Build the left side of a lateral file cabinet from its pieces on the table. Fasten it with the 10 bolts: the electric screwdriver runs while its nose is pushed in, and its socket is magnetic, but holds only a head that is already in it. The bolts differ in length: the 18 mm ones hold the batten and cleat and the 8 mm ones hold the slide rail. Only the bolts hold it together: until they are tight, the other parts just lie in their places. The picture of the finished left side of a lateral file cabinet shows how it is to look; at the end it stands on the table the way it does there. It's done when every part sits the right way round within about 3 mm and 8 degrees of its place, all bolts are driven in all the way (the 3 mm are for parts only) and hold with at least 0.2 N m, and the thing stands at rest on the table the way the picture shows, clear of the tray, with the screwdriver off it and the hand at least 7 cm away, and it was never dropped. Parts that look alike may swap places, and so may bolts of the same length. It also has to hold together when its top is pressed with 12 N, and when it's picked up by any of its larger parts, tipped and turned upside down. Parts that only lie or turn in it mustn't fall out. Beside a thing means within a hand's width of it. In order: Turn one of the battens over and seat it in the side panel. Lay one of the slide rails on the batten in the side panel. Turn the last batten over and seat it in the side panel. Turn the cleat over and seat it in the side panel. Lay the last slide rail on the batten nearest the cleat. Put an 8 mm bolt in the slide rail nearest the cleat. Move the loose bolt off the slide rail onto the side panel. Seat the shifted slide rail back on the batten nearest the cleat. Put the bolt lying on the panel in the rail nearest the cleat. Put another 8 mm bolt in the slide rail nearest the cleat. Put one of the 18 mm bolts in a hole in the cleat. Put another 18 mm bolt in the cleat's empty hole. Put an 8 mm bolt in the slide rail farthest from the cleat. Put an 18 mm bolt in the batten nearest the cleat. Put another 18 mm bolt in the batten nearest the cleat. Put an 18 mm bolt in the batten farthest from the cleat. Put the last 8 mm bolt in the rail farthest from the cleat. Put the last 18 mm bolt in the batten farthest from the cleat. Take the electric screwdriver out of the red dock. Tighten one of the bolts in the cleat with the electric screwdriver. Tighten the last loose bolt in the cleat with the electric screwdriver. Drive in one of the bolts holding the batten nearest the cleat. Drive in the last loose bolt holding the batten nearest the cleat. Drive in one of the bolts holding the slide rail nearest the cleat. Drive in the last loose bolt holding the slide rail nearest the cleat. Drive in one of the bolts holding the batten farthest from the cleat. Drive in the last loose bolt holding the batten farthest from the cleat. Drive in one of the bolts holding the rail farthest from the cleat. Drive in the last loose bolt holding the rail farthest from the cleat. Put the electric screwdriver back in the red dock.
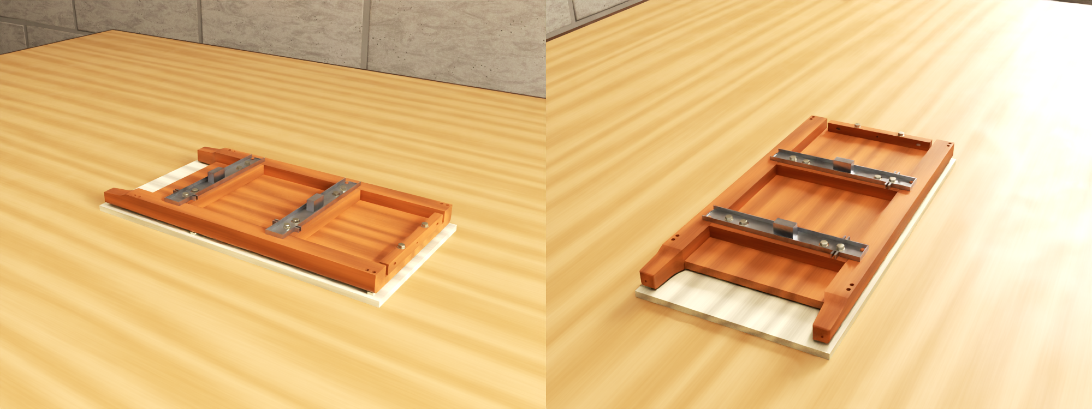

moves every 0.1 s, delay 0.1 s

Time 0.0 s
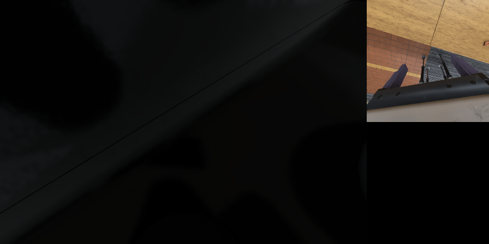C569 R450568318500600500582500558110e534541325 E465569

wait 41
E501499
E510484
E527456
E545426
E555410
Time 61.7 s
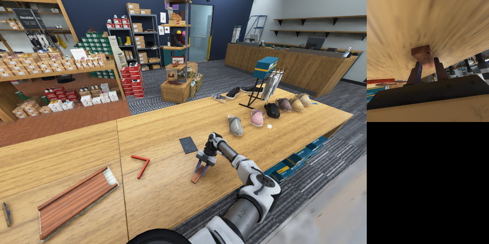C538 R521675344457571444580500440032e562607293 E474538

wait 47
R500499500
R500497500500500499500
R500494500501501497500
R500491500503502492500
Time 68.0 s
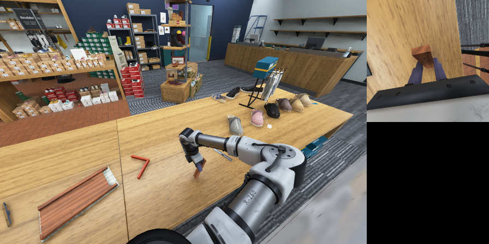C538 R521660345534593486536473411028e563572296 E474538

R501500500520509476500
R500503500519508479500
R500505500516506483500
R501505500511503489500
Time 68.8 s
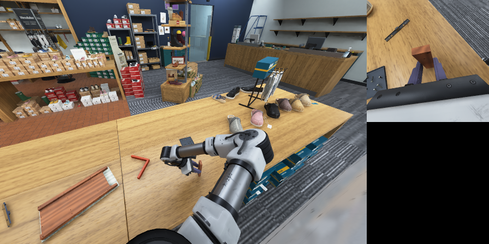C538 R523667350570571510514500401028e553577315 E474538

hold
R500500500
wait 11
R500500500500500499518
hold
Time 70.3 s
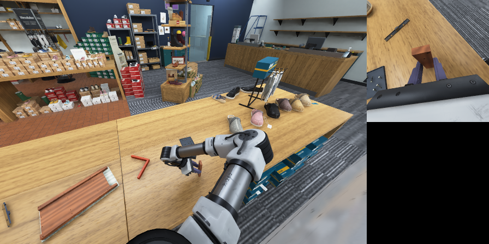C538 R522663345570571510514500401028e551573310 E474538

R500500500500500500500
R500500500
hold
hold
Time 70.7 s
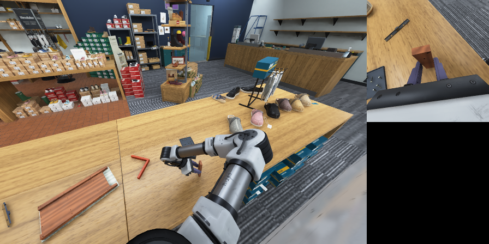C538 R522663345570570510514500401037e550573310 E474538

hold
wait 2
R500500500500500503500
R500501500499500507500
R501501500498500514500
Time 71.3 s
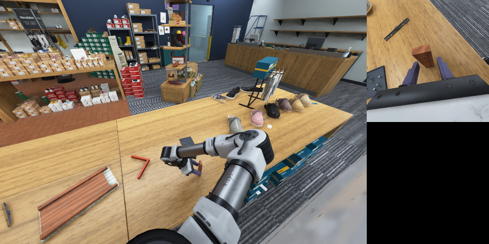C538 R522663345568572510514500401046e551572309 E474538

R501501500497500519500e529499470
R501501500497500524500
R500502499496500527500
R500502500496500528500
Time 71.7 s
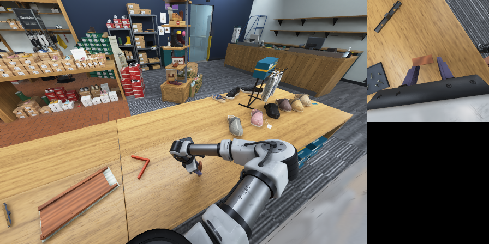C538 R524669350545589506514500401046e563577304 E474538

R500501501496500528500
R500501501497500528500
R500501500497500528500
R500501500497500528500e515530464
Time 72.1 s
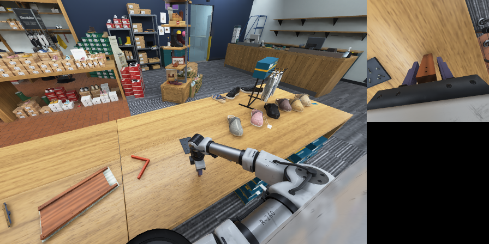C538 R523669350513599502515500401046e574582287 E474538

R501500501497500527500
R501500501496500527500
R501501500496500528500
R501500500496500528500e501539482
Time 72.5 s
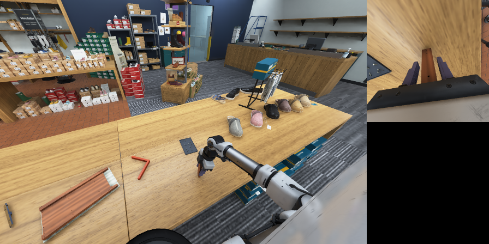C538 R523671350469595496515500401046e579595274 E474538

R501500499496500528500
R500499500496500527500
R500497501497500527500
R500500501497500526500
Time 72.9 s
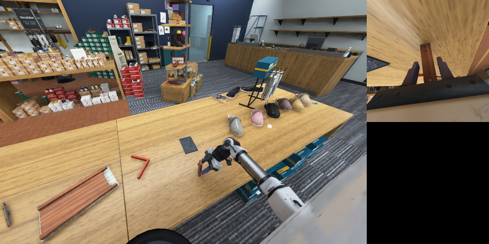C538 R522663345435576491514500401046e576603263 E474538

R501500501497500523500
R500500500497499517500
R500500500498499512500
R500500500499500506500
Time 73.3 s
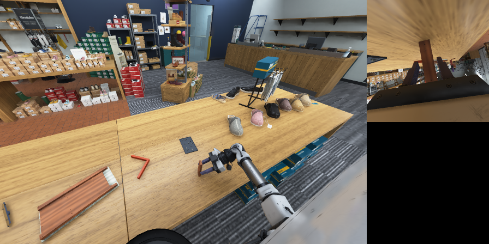C538 R522663345416553488514501401046e572615263 E474538

hold
hold
R500500500500500500500
hold
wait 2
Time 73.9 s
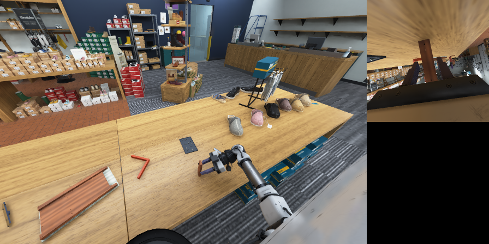C538 R522663346414550488514501401046e571617264 E474538

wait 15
R500499499500499500500
R500499499500499500460
R500499500500500500460
R500500500500500500460
R500500500
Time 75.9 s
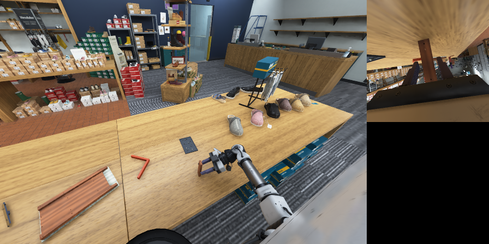C538 R522663345414550488515501401046e571617264 E474538

R500500500500500500463
hold
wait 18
E509503
E532511
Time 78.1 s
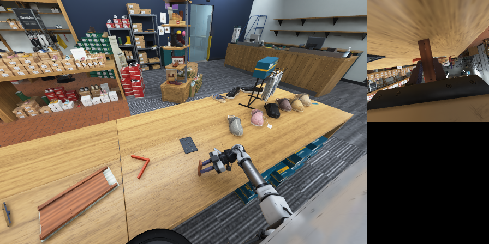C538 R522663345414550488515501401028e571617264 E474538

E565523
E596533
E612538
E607537
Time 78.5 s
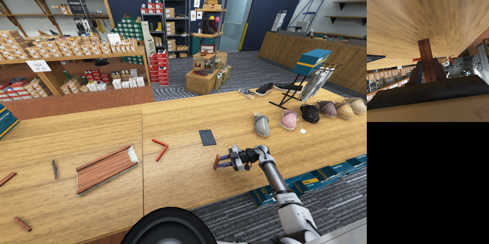C542 R546656341414550505494501400028e578610251 E489543

E582528
hold
hold
hold
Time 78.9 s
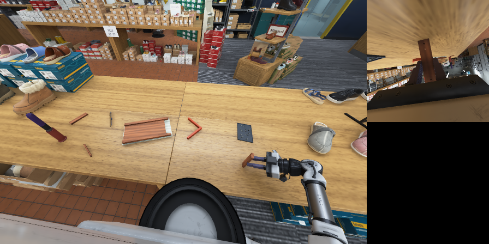C549 R586658317422550537458501409028e582613222 E508550

hold
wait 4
R500499500
R500496500
R498491501499500500500
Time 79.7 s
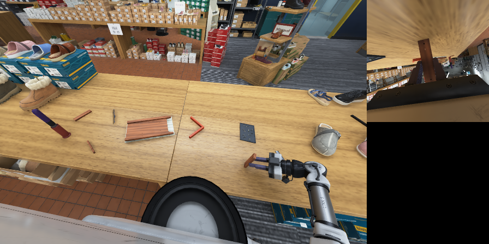C550 R588658315423550539456501410028e582613220 E509550

R492484504497500499500
R485478508495501497500
R475476513491501495500
R466478517487502494500
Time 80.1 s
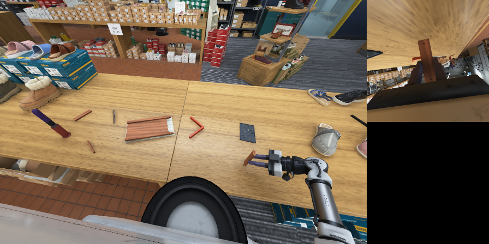C550 R585652317424553537455498411028e583609218 E509550

R458484521485503494500
R454490522484504493500
R452494523483504492500
R452497524483505491500
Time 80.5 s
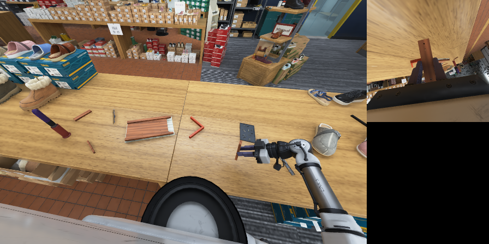C550 R569646325431567528451485414028e587598221 E509550

R452498524484505490500
R452498524484505490500
R452499525484506490500
R452501525484506490500
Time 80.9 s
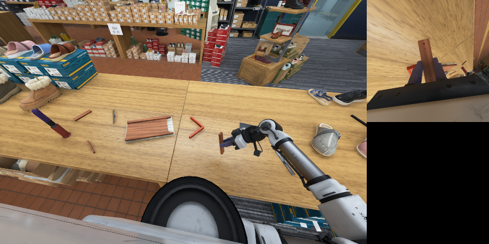C550 R549644334443581514442473423028e593584237 E509550

R452503524485506490500
R452504523485507489500
R452505523485507489500
R453506524486507488500
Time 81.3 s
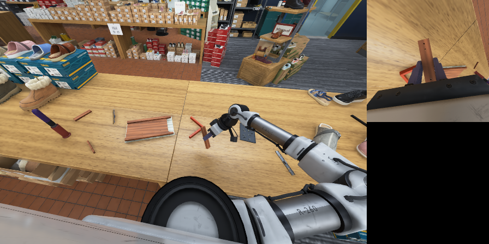C550 R529646344456590499432466435028e592572264 E509550

R454508524486507488500
R455509525486507488500
R454510524487506488500
R454511524488506487500
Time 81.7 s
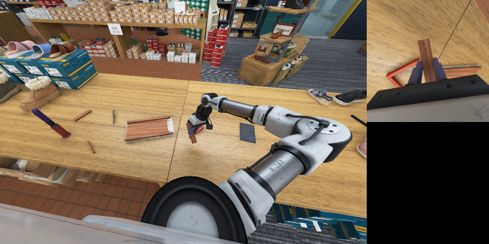C550 R510649354471594484420467450028e580565295 E509550

R453511524488507487500
R453511525488507486500
R454511525488506486500
R455510524489506486500
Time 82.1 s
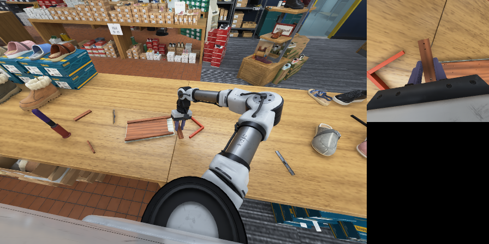C550 R491653364486594469411475463028e558567320 E509550

R454509525490506486500
R454508525490506486500
R457509523491505486500
R463511519492504488500
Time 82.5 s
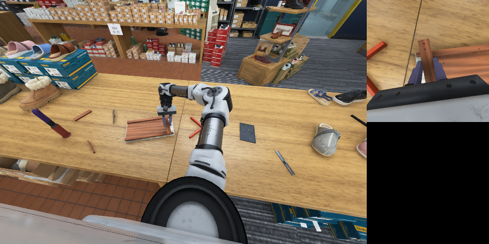C550 R473657374502589455404489474028e527574336 E509550

R475512513495503492500
R486511507498502495500
R495509503
R498506501
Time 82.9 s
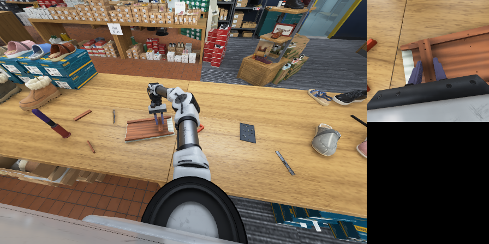C550 R462661379510584447402499479028e502584339 E509550

hold
hold
R501501500499500500500
hold
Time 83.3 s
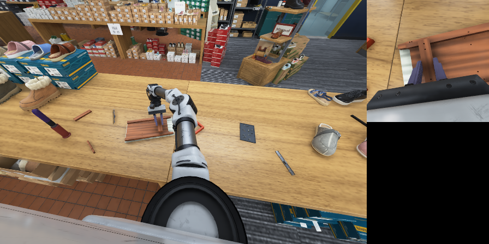C550 R461663380511584447402500480028e501585339 E509550

hold
hold
R500499500
hold
hold
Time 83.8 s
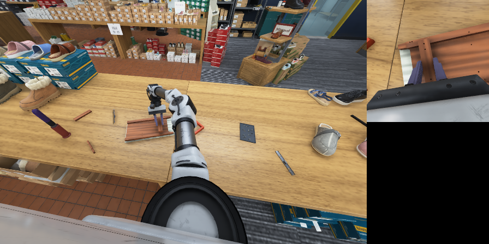C550 R461663380511584447402500480028e500585339 E509550

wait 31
R499500502
R497501503501499500500
R497502502
R499503500
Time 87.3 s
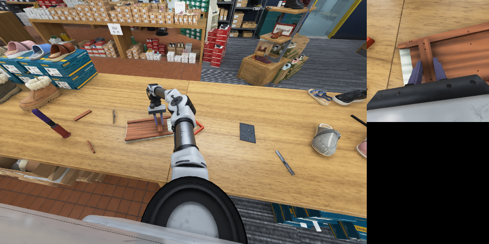C550 R460663380511584447402500479028e499586339 E509550

R500503500
R500503500
R499502501
R499501502
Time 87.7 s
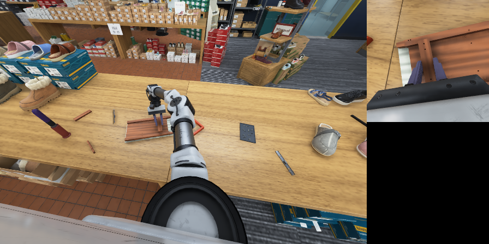C550 R460664381511584447402500479028e498586339 E509550

R499501502501500500500
R500502501502500500500
R501503500503500501500
R501504500503500501500
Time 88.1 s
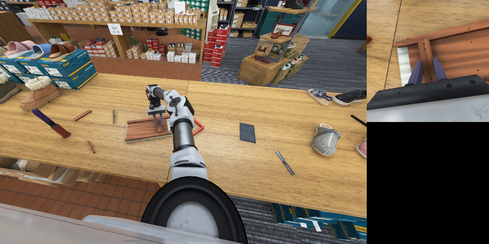C550 R460665381511585448402500479028e498587339 E509550

R500505500
R501506500502500500500
R501507500
R501507500
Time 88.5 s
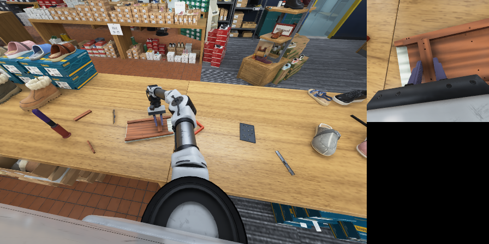C550 R460666381510586450402500479028e500586339 E509550

hold
hold
hold
hold
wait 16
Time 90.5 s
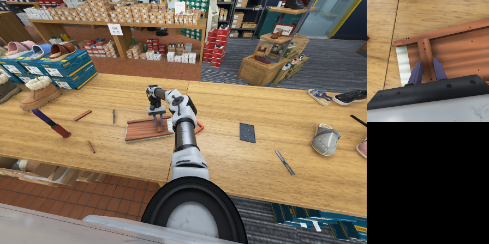C550 R461666382510586450402499480028e501586339 E509550

hold
hold
hold
hold
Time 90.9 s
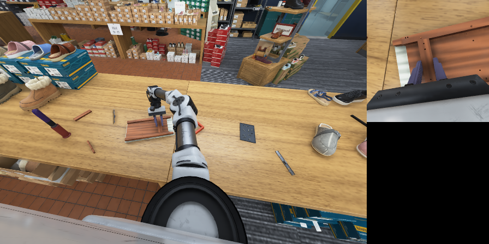C550 R460667381510587451402499479028e501586339 E509550

hold
hold
hold
hold
hold
hold
hold
R500502500
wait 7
R500500500
R499498500
R500494499
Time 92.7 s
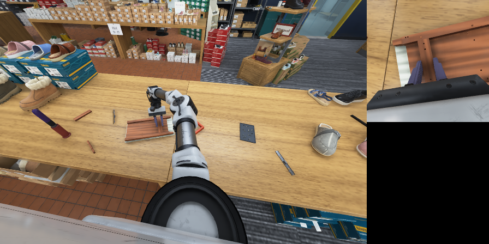C550 R460667381510587451402500479028e501586339 E509550

R500488499502500500500
R501488499503500499500
hold
R500499500
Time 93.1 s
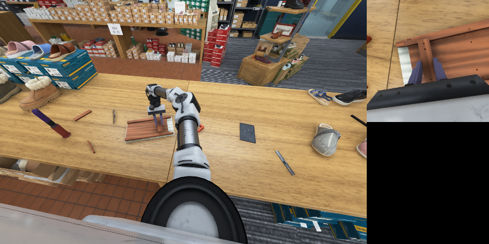C550 R460663381511588454402501479028e504582339 E509550

hold
hold
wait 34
R500501500498500500500
R500502499495500499500
